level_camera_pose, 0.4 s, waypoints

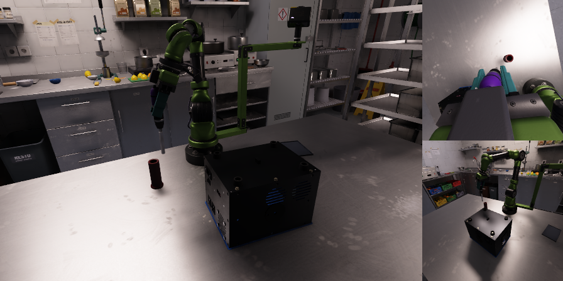R -171 215 691, -37 91 -16, -31 3 95, 35. Camera 524, -1 42 91, 100 3 0
R457554423463591484469503595035

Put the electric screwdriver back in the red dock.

R444564436460592500507503600000
